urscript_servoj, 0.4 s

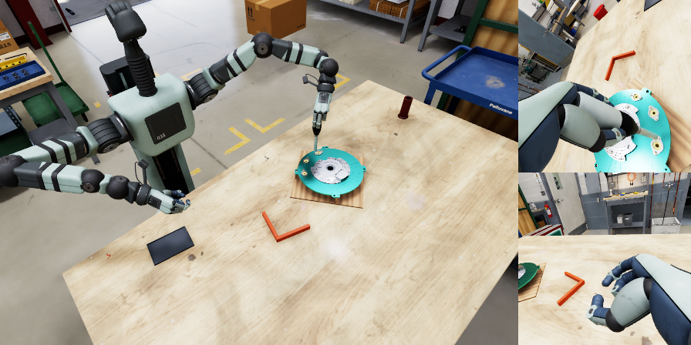R joints 143 69 37 131 15 4 -6, 466 -126 223, 5 83 -55, 100 -6 -1, 8, tips 15 25 90, 15 54 91, 6 36 62, -9 34 55. L joints 142 41 -29 61 -67 -59 -41, 486 449 213, -1 -4 -100, -57 82 -3, 27, tips 13 -19 104, 20 -59 105, 6 -59 106, -9 -36 47. Torso joints 627. Base. Camera 1124 -329 983, -56 41 -72, 65 75 -7
servoj([2.4999, 1.2010, 0.6515, 2.2936, 0.2669, 0.0774, -0.1043]) # right
rq_move(230) # right
set_thumb([0.015, 0.025, 0.090]) # right
set_index([0.015, 0.054, 0.091]) # right
set_middle([0.006, 0.036, 0.062]) # right
set_ring([-0.009, 0.034, 0.055]) # right
servoj([2.4789, 0.7119, -0.5087, 1.0699, -1.1766, -1.0270, -0.7109]) # left
rq_move(168) # left
set_thumb([0.013, -0.019, 0.104]) # left
set_index([0.020, -0.059, 0.105]) # left
set_middle([0.006, -0.059, 0.106]) # left
set_ring([-0.009, -0.036, 0.047]) # left
set_torso([0.627])
set_base([0.000, 0.000, 0.0000])

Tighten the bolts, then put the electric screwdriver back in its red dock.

servoj([2.5000, 1.2023, 0.6511, 2.2940, 0.2670, 0.0772, -0.1052]) # right
set_index([0.015, 0.054, 0.092]) # right
servoj([2.4851, 0.7102, -0.4933, 1.0623, -1.1719, -1.0413, -0.6971]) # left
rq_move(217) # left
set_thumb([0.016, -0.048, 0.093]) # left
set_index([0.018, -0.045, 0.101]) # left
set_middle([0.005, -0.045, 0.100]) # left
set_base([0.000, 0.000, 0.0001])
